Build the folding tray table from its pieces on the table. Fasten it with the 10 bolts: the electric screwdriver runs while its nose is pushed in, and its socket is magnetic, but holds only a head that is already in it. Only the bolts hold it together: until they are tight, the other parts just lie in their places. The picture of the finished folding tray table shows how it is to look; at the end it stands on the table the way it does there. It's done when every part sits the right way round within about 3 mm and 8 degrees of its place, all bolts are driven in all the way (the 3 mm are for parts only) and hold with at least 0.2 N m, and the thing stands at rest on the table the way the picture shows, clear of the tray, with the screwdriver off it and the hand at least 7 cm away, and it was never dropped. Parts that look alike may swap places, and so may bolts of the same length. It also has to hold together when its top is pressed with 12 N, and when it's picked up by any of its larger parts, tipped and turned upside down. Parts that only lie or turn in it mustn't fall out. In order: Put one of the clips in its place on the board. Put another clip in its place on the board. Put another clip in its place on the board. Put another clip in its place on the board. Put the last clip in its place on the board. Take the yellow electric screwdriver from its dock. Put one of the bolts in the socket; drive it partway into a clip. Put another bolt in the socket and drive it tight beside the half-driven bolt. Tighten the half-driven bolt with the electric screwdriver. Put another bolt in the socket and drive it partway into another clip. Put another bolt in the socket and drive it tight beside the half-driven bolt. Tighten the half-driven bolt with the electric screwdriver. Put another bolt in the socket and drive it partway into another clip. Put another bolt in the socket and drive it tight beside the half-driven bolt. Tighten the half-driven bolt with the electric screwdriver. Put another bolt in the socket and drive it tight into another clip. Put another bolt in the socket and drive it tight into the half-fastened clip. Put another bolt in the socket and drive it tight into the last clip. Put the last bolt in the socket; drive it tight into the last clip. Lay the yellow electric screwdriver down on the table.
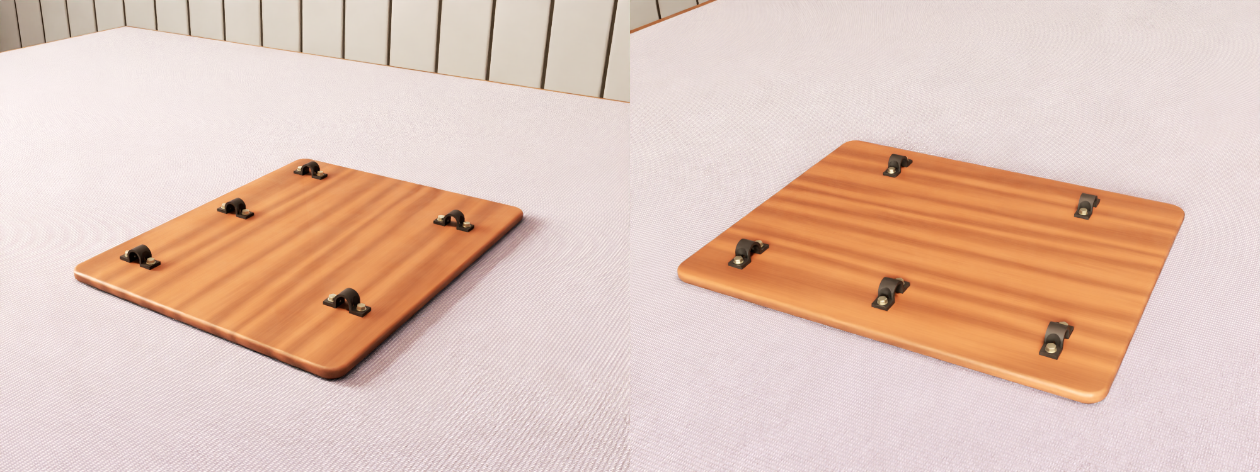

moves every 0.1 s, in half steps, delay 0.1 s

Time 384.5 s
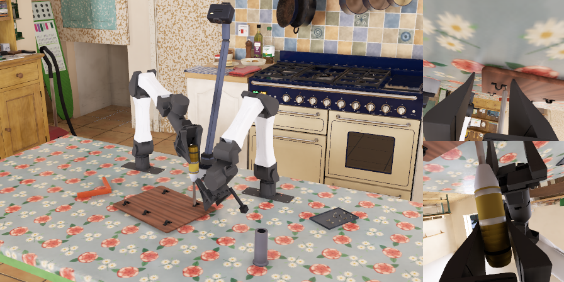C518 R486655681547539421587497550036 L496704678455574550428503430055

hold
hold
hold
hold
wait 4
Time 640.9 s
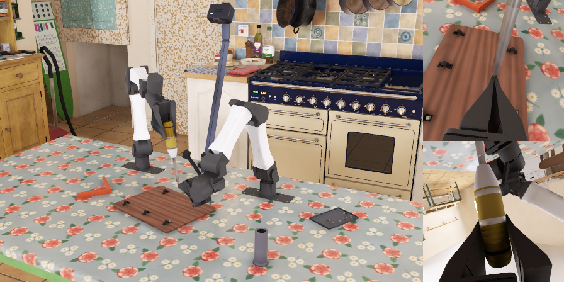C518 R464632685542525413591489541036 L467684680437553557568503573001

L499498498503500501500
L499496498
L498494497504498502500
L498492497503498505500
L497490499
hold
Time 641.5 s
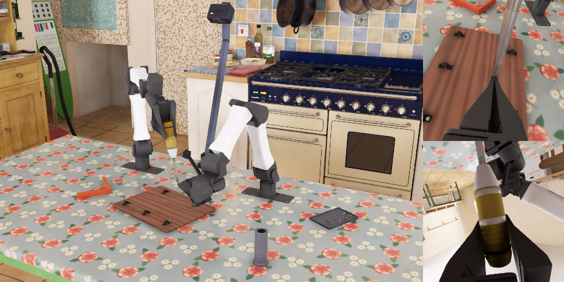C518 R464632685542525413591489541036 L466683680436551558568503573001

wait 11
L499494498
L501502497499500498500
L503508496495500496500
L502502495495498496500
L500494496496498497500
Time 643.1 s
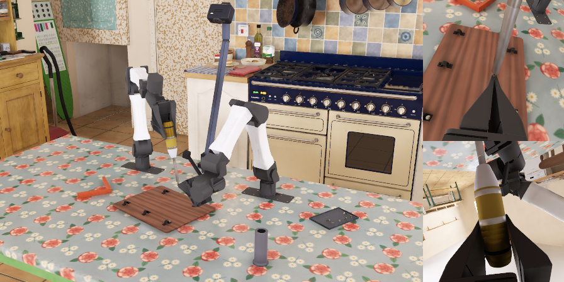C518 R464632685542525413591489541036 L467684680437553557568502573001

L498490497
hold
L499492494498498501500
L500494496
L497492499501500502500
L497490499502500503500
L498488497503498505500
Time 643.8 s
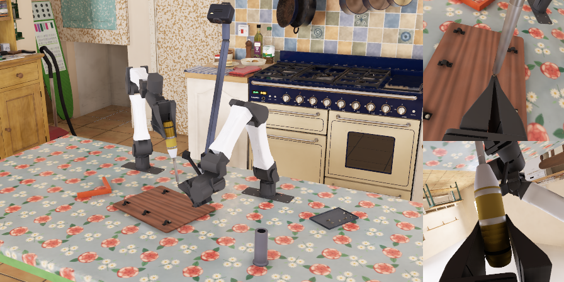C518 R464632685542525413591489541036 L467684680437553557568501573001

L497488499
L497490499
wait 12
R506438499479498491500 L496480500504500507500
R504482500494498497500 L491462500506500515500
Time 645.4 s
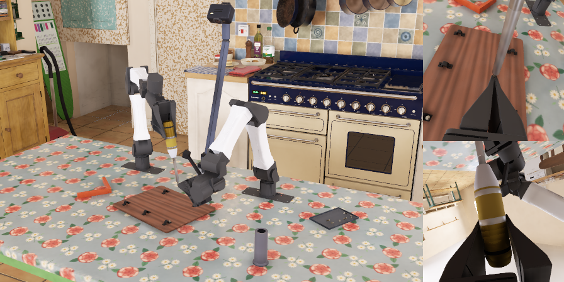C518 R464632685542525413591489541036 L466683680437552558568501573001

R504522503505498502500 L487444498507498521500
R503560510520496507500 L484424500512498530500
R501582513526496510500 L482410501514500533500
R503592517530496513500 L482406501513500536500
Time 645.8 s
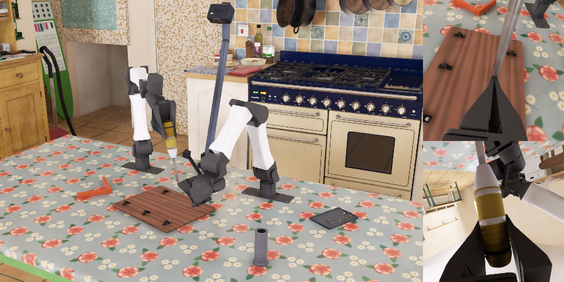C518 R464633685542526413591488541036 L466682681436549559568501573001

R500574512525498511500 L484418500511498531500
R499538503512498505500 L487440498507498524500
R500498496500500500500 L492462498503500514500
R503458494485500494500 L496482500499500507500
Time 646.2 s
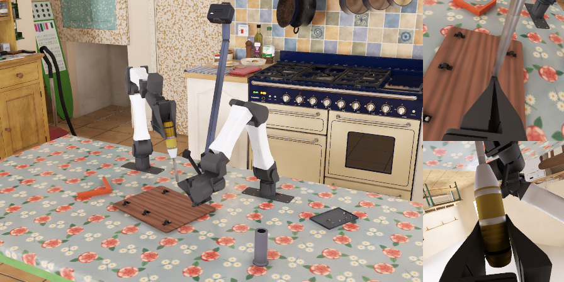C518 R464632685542526413591489541036 L466682680436550558568501574001

R502438492480500493500 L496492500497500504500
R502438492 L496492500
R506438494481498490500
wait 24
L497492499499500503515
L497492499499500503509
hold
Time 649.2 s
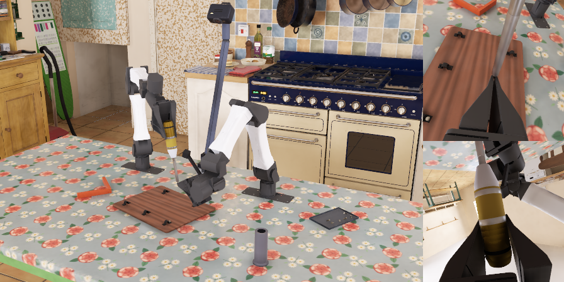C518 R464632685542525413591489541036 L466682681437551558568501573012

hold
hold
hold
hold
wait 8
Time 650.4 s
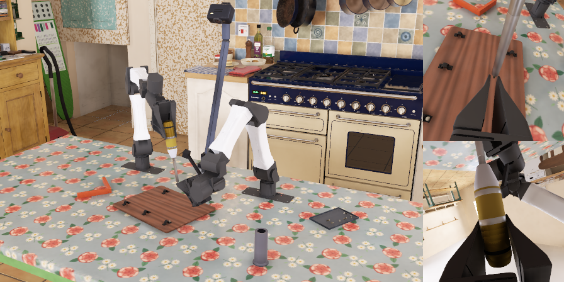C518 R464632685542525413591489541036 L466682681436551558568501573010

hold
hold
hold
hold
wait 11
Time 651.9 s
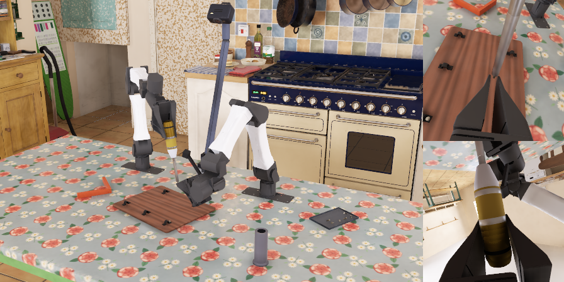C518 R464632685542525413591489541036 L466682681436551558568501573010

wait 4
R505434493 L498496497
R505426493478498489500 L505504493501500502500
R507416492475498489500 L512512489500500500500
R504412486475500489500 L521520481494504501500
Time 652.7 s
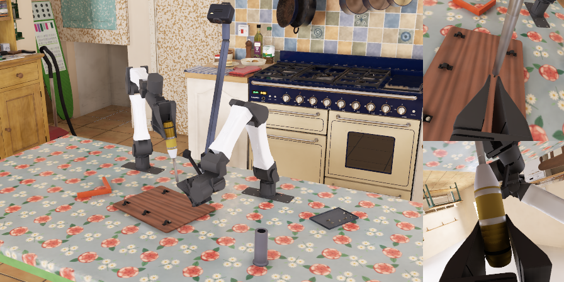C518 R464632685542526413591489541036 L467683680436551558568502573010

R500414475476502490500 L526522481482510505505
R497420454476506495500 L524514489462520514500
R494430432477508497500 L519510501447530521504
R491440415480512497500 L519512510440538524500
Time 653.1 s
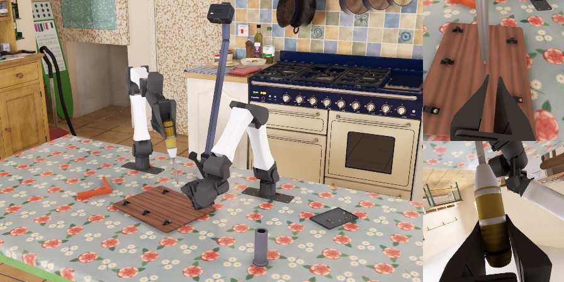C518 R463631679539527412592491538036 L472687679439557555576521562019

R490450405481512499500 L518514511437542526505
R491454402481512499500 L517516509437544526500
R489458403481512499500 L516516505438544524504
R487466404482514501500 L515508494435544523500
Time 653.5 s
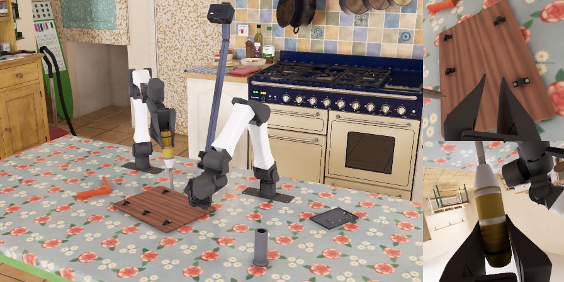C518 R462636665533531411594493533036 L475689680442566548582550529028

R484470403482514501500 L513498486435546523505
R485468408479512500500 L512492480435546523500
R483468418478510498500 L509490474436546520504
R487474441480508497500 L504488470436546520500
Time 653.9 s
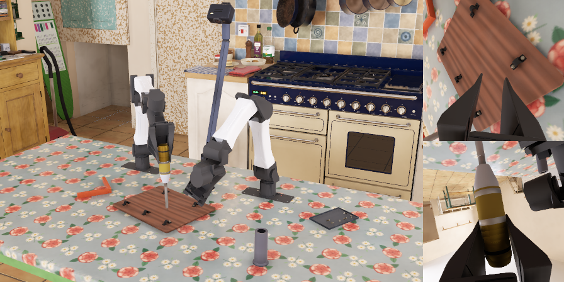C518 R459645649525536410597496525036 L479691678446576535574563476037

R491474459480504497500 L501486465436546520505
R497458470 L501488461436546518500
R497446474 L502492460437546515504
R499442478474502494500 L505500460438548512500
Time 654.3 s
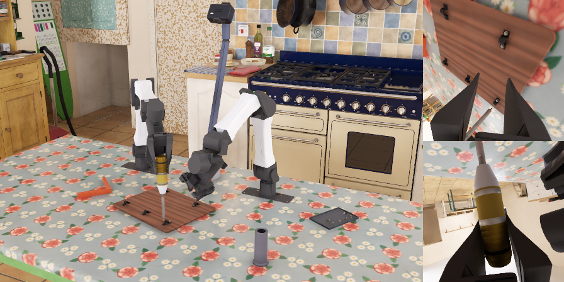C518 R458650646523538410597497524036 L480691673447581523556554438046

L507508459440546508505
L507516459441546506500
L505520456443546505504
R498436480 L500520456446542503500
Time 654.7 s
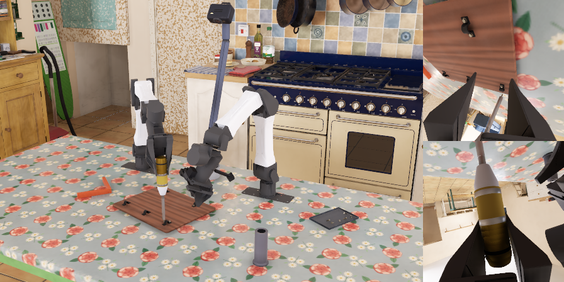C518 R458651646523537410597497524036 L481693665447585508529526408055

L499524462453536501500
L500538475468526500500
L501546486483516498500
L501540493
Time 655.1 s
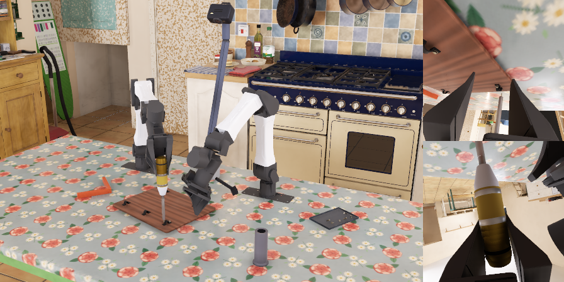C518 R458651646523537410597497524036 L482699659447585497509502400055

L501532497
L503524501
hold
hold
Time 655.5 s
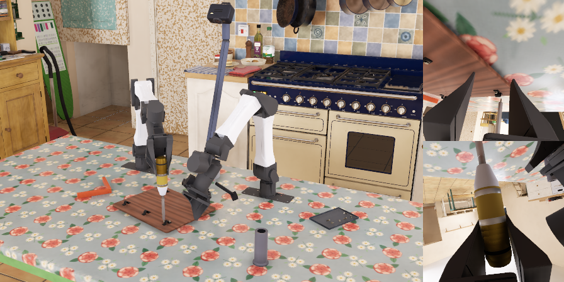C518 R458651646523537410597497524036 L481703658447585497507501400055

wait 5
L504512500501500497500
L504514500503500496500
L503516501503500496500
L501516502503500496500
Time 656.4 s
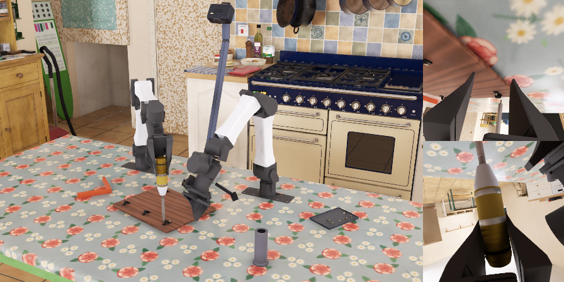C518 R458652646523537410597497524036 L482704658448585498508502400055

L501514502503500496500
L507516501503500496500
L515522503504498491500
L524532510504498486500
L533540514506498483500
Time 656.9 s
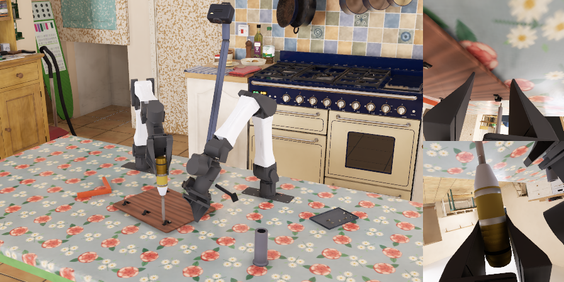C518 R458652646523537410597497524036 L482705658449586498508502400055

L539546512507498480500
hold
L537546516
hold
L538546515509498479500
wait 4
